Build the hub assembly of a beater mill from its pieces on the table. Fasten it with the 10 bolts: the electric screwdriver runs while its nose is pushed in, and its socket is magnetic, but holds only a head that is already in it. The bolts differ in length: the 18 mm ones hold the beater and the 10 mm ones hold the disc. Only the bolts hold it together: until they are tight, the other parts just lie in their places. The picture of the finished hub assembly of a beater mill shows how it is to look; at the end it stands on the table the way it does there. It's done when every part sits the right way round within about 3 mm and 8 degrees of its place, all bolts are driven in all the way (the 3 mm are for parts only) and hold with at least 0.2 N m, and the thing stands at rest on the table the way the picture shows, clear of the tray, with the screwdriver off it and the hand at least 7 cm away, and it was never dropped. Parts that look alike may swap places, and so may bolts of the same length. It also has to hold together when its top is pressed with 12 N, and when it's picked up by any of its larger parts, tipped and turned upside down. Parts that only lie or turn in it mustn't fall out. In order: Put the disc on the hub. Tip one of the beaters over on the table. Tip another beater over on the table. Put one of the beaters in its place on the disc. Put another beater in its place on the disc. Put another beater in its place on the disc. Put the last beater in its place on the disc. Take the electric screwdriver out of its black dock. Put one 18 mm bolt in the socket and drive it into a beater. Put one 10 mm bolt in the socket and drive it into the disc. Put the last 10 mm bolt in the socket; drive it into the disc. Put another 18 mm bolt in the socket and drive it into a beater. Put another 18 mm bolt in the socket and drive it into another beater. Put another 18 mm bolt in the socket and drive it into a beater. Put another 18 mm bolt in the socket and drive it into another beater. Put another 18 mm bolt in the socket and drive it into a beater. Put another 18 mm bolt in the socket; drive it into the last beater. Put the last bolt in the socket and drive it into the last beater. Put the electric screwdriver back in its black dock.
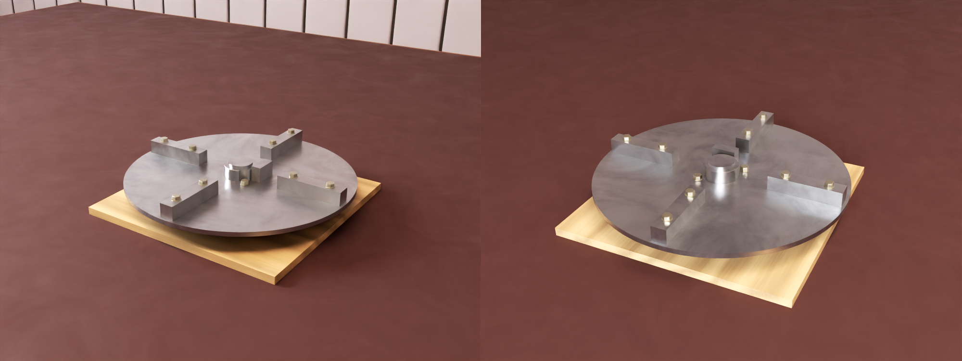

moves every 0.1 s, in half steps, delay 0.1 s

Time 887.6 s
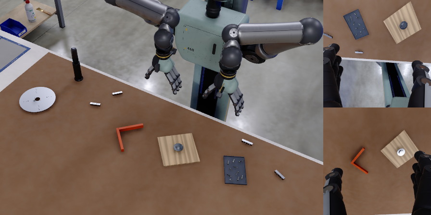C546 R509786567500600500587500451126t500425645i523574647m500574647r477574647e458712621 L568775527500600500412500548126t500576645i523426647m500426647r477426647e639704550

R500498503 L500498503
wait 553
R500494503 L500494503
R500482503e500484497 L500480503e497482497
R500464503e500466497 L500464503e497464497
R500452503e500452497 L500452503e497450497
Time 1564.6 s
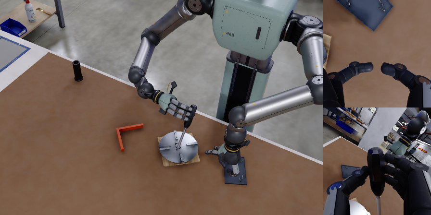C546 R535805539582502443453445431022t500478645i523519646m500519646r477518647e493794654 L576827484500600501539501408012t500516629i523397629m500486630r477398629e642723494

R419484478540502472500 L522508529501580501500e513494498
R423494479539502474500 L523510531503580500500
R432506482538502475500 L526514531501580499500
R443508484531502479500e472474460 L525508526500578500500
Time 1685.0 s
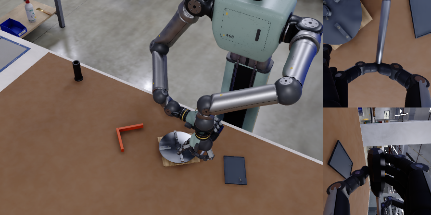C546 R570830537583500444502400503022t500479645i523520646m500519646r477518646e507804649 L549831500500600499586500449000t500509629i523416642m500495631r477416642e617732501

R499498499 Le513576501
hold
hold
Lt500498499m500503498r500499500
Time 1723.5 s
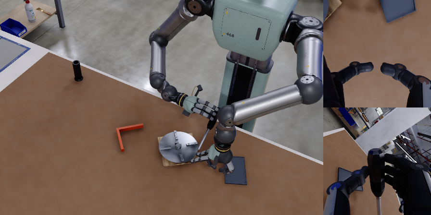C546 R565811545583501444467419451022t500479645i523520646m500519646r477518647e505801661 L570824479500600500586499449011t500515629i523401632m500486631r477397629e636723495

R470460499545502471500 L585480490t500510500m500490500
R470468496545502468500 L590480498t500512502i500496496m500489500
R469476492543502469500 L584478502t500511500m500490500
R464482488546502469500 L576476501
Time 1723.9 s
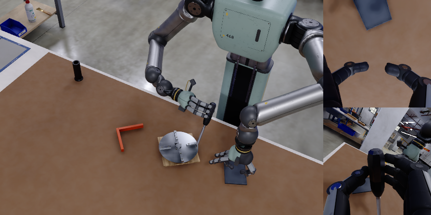C546 R559805544582501443453445431022t500479645i523520646m500519646r477518647e504800661 L586821478500600500586500449030t500524630i523402633m500477631r477397629e650721494

R460490487546504469500 L559480501e551484504
R459496485543504469500 L541486503t500502500i500496496
R466504489536502474500t500527488 L521490507
R474510492529500481500
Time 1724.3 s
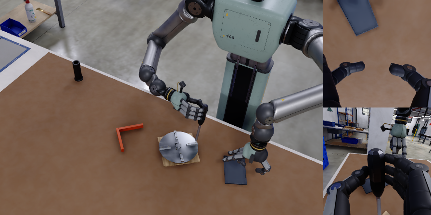C546 R551804540581503442443482420022t500479645i523520646m500519646r477518647e503801658 L598817478500600500586500449040t500530629i523402633m500472631r477397629e663718495

R486512495517500488500m500487495
R493510499507502496500 Li500496496
R499506501
R501500501500500500500
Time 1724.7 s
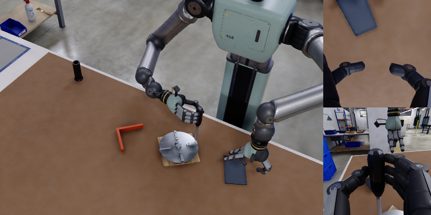C546 R548806539581503442442496419022t500479645i523519646m500519646r477518647e502801656 L598817478500600500586500449041t500530629i523402633m500472631r477397629e664718495

hold
R501498501 Li500496496
hold
hold
hold
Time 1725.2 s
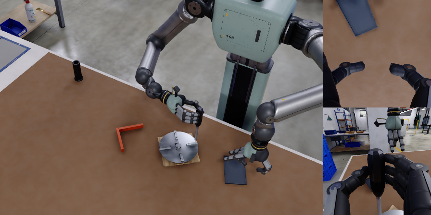C546 R548807539581503442442496419022t500479645i523519646m500519646r477518647e502801656 L598817478500600500586500449041t500530629i523403634m500472631r477397629e664718495

hold
Li500496497
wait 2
Li500496496
hold
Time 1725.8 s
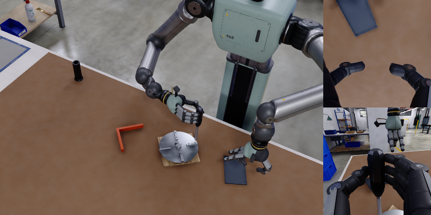C546 R548807539581503442442496419022t500479645i523519646m500519646r477518647e502801656 L598817478500600500586500449041t500530629i523400632m500472631r477397629e664718495

Li500496497
hold
hold
Li500499499
hold
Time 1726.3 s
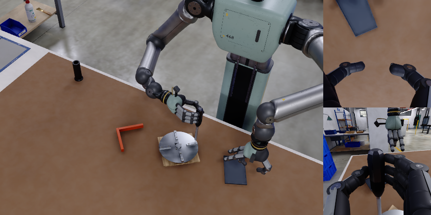C546 R548807539581503442442496419022t500479645i523519646m500519646r477518647e502801656 L598817478500600500586500449041t500530629i523398629m500472631r477397629e664718495

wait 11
R502502504
R502506504
R503508503
R501506501
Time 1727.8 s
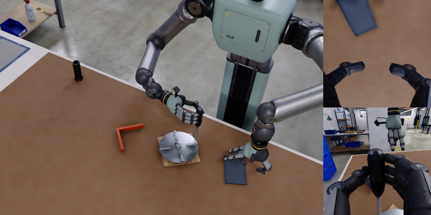C546 R548808540581503442442496419022t500479645i523519646m500519646r477518647e502801656 L598817478500600500586500449041t500530629i523398629m500472631r477397629e664718495

R501506501
R501508501
R501508501
R500506503
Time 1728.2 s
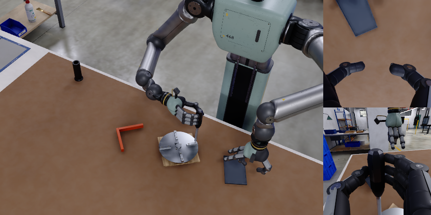C546 R548810539581503442442496419022t500479645i523519646m500519646r477518647e503801656 L598817478500600500586500449041t500530629i523398629m500472631r477397629e664718495

R500506503
R503508503
R503508503
R501508501m500487496
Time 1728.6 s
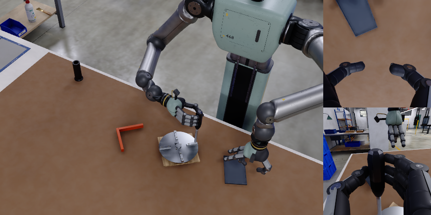C546 R548812540581503442442496419022t500479645i523519646m500519646r477518647e503801656 L598817478500600500586500449041t500530629i523398629m500472631r477397629e664718495

R501508501
R501510501
R500506503503500500500
hold
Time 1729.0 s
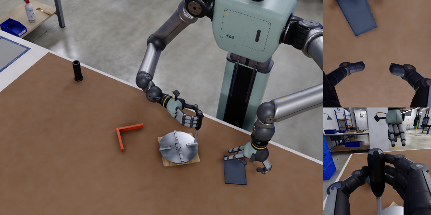C546 R548813540581503442442496419022t500479645i523519646m500519646r477518647e503801656 L598817478500600500586500449041t500530629i523398629m500472631r477397629e664718495

R501506501
L501498501
R500506503
R500506503
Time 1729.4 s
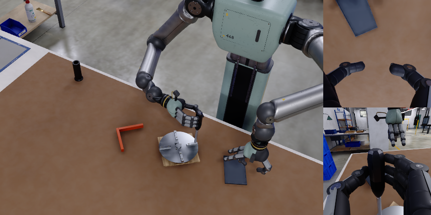C546 R548813539581503442442496419022t500479645i523519646m500519646r477518647e503801656 L598817478500600500586500449041t500530629i523398629m500472631r477397629e664718495

hold
hold
R501506501
hold
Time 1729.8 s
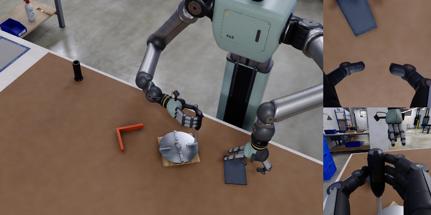C546 R548813539581503442442496419022t500479645i523519646m500519646r477518647e503801656 L598817478500600500586500449041t500530629i523398629m500472631r477397629e664718495

R500508503
hold
hold
hold
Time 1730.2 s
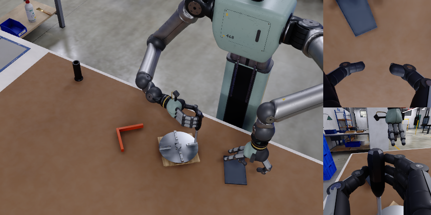C546 R548814539581503442442496419022t500479645i523519646m500519646r477518647e503801655 L598817478500600500586500449041t500530629i523398629m500472631r477397629e664718495

hold
hold
hold
hold
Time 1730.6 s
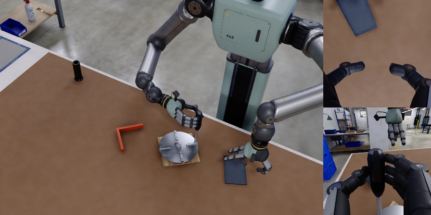C546 R548814539581503442442496419022t500479645i523519646m500519646r477518647e503801655 L598817478500600500586500449041t500530629i523398629m500472631r477397629e664718495

hold
hold
R503506503
hold
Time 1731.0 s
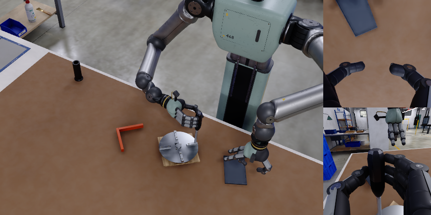C546 R548814539581503442442496419022t500479645i523519646m500519646r477518647e503801655 L598817478500600500586500449041t500530629i523398629m500472631r477397629e664718495

R501508501
hold
R500506503
hold
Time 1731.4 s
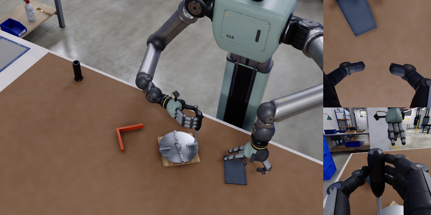C546 R548814539581503442442496419022t500479645i523519646m500519646r477518647e503801655 L598817478500600500586500449041t500530629i523398629m500472631r477397629e664718495

R502506504
R503508503
hold
hold
